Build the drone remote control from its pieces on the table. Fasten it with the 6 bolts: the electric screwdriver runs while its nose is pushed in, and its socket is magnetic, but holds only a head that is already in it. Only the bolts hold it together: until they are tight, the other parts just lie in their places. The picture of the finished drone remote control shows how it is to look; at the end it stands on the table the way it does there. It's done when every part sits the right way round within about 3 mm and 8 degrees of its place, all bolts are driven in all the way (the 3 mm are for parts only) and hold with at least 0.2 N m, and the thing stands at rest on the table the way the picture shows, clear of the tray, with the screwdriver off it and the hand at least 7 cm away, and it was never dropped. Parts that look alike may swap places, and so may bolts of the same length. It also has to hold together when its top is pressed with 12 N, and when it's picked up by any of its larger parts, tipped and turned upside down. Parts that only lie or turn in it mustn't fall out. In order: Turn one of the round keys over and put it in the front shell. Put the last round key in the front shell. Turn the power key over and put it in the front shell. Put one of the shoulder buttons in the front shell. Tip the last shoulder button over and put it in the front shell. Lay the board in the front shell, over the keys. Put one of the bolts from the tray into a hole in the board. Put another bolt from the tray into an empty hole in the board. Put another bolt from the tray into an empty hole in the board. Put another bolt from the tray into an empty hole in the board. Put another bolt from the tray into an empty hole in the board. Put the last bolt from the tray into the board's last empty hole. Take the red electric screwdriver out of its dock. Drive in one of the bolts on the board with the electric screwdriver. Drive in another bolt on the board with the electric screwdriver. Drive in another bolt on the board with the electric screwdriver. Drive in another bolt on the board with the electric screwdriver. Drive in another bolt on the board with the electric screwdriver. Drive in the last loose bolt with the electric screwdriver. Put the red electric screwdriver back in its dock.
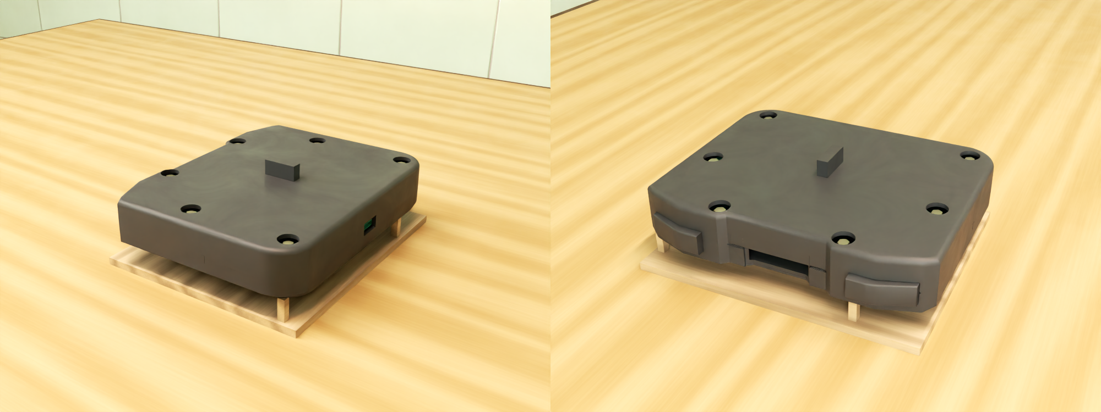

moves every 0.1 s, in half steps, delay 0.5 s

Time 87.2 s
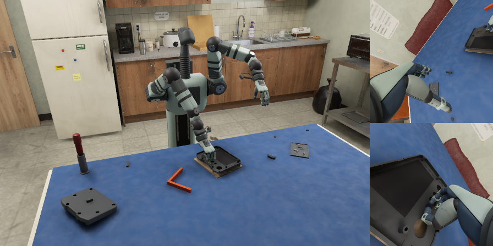C526 R526706556500600500554500416004t515527591i515549592m506538554r492536548e478601602 L600644607500600500474500596081t513510603i518411604m503411605r489410602e540573662

Rt500498500r500498505
R499496504m500500505r500499504
R499486502m500499504r500499503
R497472501t499499500i499502500r500500502
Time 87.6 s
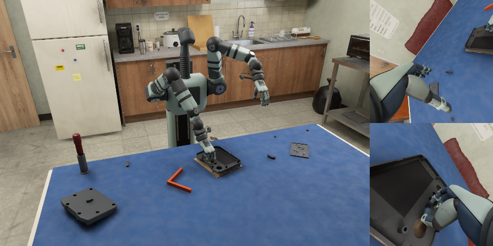C526 R526706556500600500554500416007t515525590i515552592m506538554r492536548e478601602 L600644607500600500474500596081t513510603i518411604m503411605r489410602e540573662

R497456501
R499446502r500500501
R499442502t500498500i500501500
R499444502i500501500
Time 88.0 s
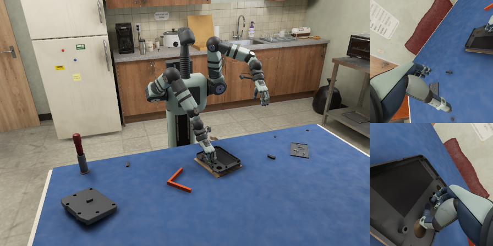C526 R526706557500600500554500416014t515521590i514557592m506538559r492534553e478601602 L600644607500600500474500596081t513510603i518411604m503411605r489410602e540573662

R497456501t500498500i500501500
R497470501
hold
hold
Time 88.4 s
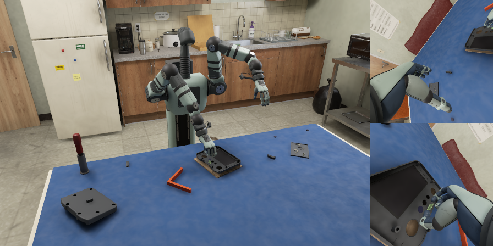C526 R526697556500600500554500416015t514520590i514559592m506536562r492534555e475596606 L600644607500600500474500596081t513510603i518411604m503411605r489410602e540573662

R497498501
hold
hold
hold
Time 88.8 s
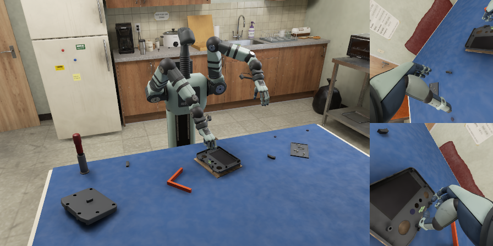C526 R526688557500600500554500416017t514518590i514560592m506536562r492534555e472590610 L600644607500600500474500596081t513510603i518411604m503411605r489410602e540573662

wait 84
Lm500501500
Li498500500m500513500r500507501
Li497500500m500540488r500532497
Li496500500m501547471r501553476
Li497500500m502537460r502548460
Li498500500m502517468r502526458
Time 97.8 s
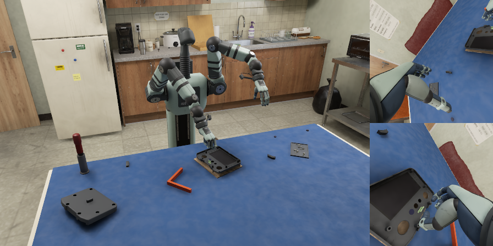C526 R526687557500600500554500416018t514518590i514560592m506536562r492534555e472590610 L600644607500600500474500596081t513510603i518411604m503411605r489410602e540573662

Lr501506474
Lr501499490
Lm500501498r500500496
Lm500500499r500500498
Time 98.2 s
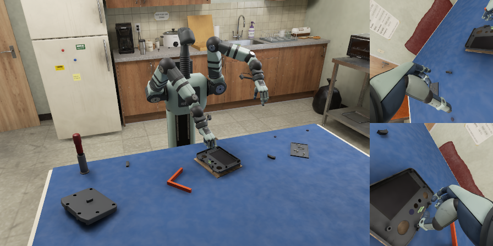C526 R526687557500600500554500416018t514518590i514560592m506536562r492534555e472590610 L600644607500600500474500596066t513510603i514411604m504454587r491452592e540573662

hold
hold
hold
hold
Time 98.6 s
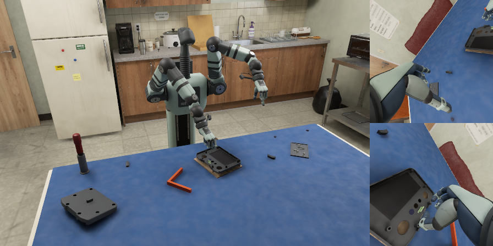C526 R526687557500600500554500416018t514518590i514560592m506536562r492534555e472590610 L600644607500600500474500596061t513511603i513411604m505464563r492466557e540573662

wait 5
L499500502t500499500i500501500
R487492502500494500500 L501512503t500495501i500504501
R472482503500486500500 L506528506t500492501i500508501
R454470504500478500500 L517542512t500491497i500510496
R442460504500472500500 L529554520498500499500t500490492i500511491
R435454506500468500500 L541566524496500499500t500489488i500510488e557512460
R434452508500464500500 L548572526t500489489i500509490e567522442
R433454505500464500500 L553572526498500499500t500489493i500509495e577530445
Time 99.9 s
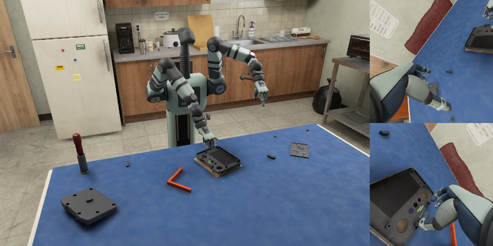C526 R524686557500600500557500418018t514518590i514560592m506536562r492534555e471590610 L600646607500600500474500597057t513508604i513414605m505463563r492466556e540573662

R430454507502466501500 L553570526496500499500t501489497i501509498
R428452508502464501500 L552572528t500499500i500501499m500500499
R427450510500464500500 L549572529t500495498i500505498m500500497r500500498
R427452510500464500500 L550574527498500499500t500494498i500506498
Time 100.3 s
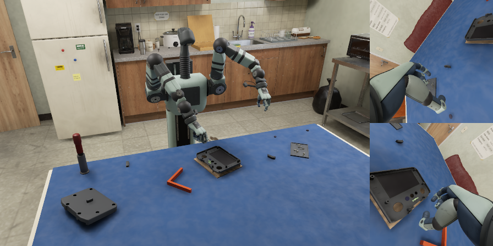C526 R512678558500600499573500432018t514518590i514560592m506536562r492534555e456584611 L608659611500600498474501596036t513494596i513429595m505463563r492466556e549574656

R428454508500466500500 L549574524i501507498m500500497r500500497
R428454508499466502500 L546576521499500497500t501495499m500500497
R425454509501464503500 L542576520t501496500i501504500r500500498
R422454506502464501500 L532568519498500499500t500503501i499497502m500500504r500500503
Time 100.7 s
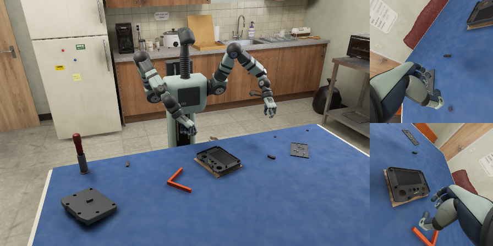C526 R497667559500600500589500455018t514518590i514560592m506536562r492534555e438581615 L620675617500600497474503596023t514485591i514436592m505463562r492466556e568580649

R419454503502466501500 L520558515
R417456504500466500500 L512544508e532538494
R413458507500466500500 L504528506
R411460509501470503500 L499514502
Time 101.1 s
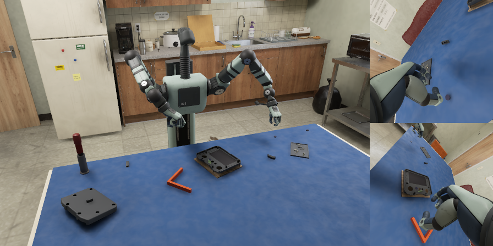C526 R481657561500600499598500480018t514518590i514560592m506536562r492534555e425581621 L630692622501600496474504597013t514478589i515443589m505463558r492466553e588590649

R413464509501474503500
R422476508500480500500
R436492504500488500500
R457506503 L499498502
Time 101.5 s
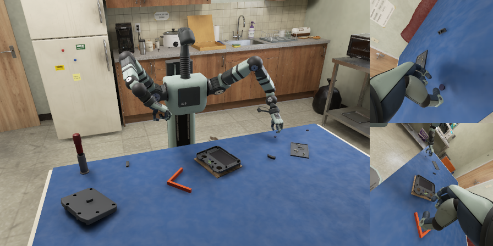C526 R463647562500600499600500507018t514518590i514560592m506536562r492534555e417583624 L635704624500600495474505596017t514481590i514440591m505463562r492466555e599600650

R476514503
R490510505
hold
hold
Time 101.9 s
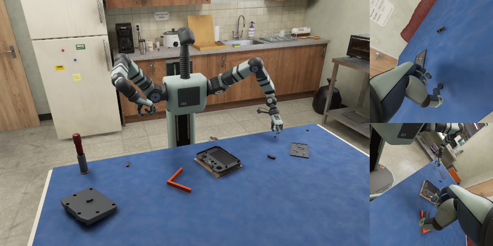C526 R445641564500600499597500525018t514518590i514560592m506536562r492534555e410586626 L635705624501600495474505596018t514482590i514440591m505463563r492466556e601602649

hold
hold
hold
hold
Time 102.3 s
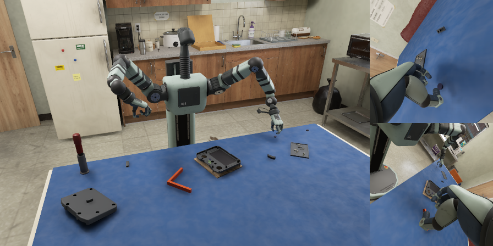C526 R440643564500600499597500526018t514518590i514560592m506536562r492534555e408587626 L635705624501600495474505596018t514482590i514440591m505463563r492466556e601602649

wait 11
L499502502t500499500
L502508501
L504510501
L504510501
L502510501i500501500
L500510500
L500510500
